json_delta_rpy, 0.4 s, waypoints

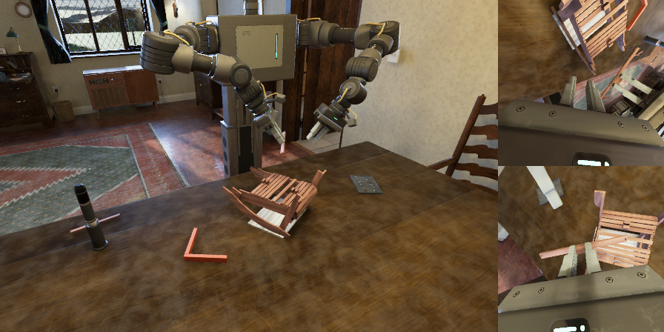R 467 -78 270, 23 50 -84, 84 -53 -8, 17. L 498 39 261, -25 -53 -81, -12 -81 57, 20. Base. Camera 1287 -552 657, -81 34 -47, 40 92 -2

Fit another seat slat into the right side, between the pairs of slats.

{"right": {"position": {"x": 66.9, "y": -29.2, "z": -42.7}, "rotation": {"roll": -20.2, "pitch": 11.7, "yaw": -17.4}, "grip": 0.00}, "left": {"position": {"x": 2.4, "y": 85.0, "z": -49.9}, "rotation": {"roll": 14.3, "pitch": 1.4, "yaw": 15.4}, "grip": 0.09}, "base": {"forward": 0.1, "left": 0.0, "turn_left": 0.0}}
